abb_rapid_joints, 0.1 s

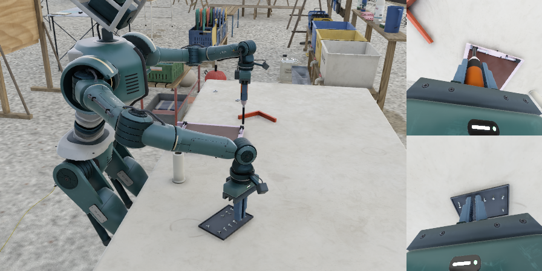R joints 84 48 -101 72 -89 73 -124, 540 -349 40, 0 0 -100, -53 -85 0, 8. L joints 71 54 -58 92 -101 106 36, 490 331 177, 0 0 -100, 4 -100 0, 30. Torso joints 347. Base. Camera 602 -1349 738, -16 90 -41, 98 17 1
T_ROB_R: MoveAbsJ [83.7,48.5,-101.4,72.2,-88.9,73.4,-124.1], vmax, fine, tool0;
T_ROB_R: g_MoveTo 8.3;
T_ROB_L: MoveAbsJ [70.6,54.4,-58.4,92.2,-101.1,105.9,35.6], vmax, fine, tool0;
T_ROB_L: g_MoveTo 30.3;
Set_torso [346.7];
Set_base [0.0,0.0,0.0];

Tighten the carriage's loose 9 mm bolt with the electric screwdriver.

T_ROB_R: MoveAbsJ [83.6,48.4,-101.5,72.2,-89.0,73.3,-124.1], vmax, fine, tool0;
T_ROB_R: g_MoveTo 9.2;
T_ROB_L: MoveAbsJ [72.5,52.6,-61.6,95.0,-99.7,105.2,39.4], vmax, fine, tool0;
T_ROB_L: g_MoveTo 0.0;
Set_base [0.1,0.2,0.0];
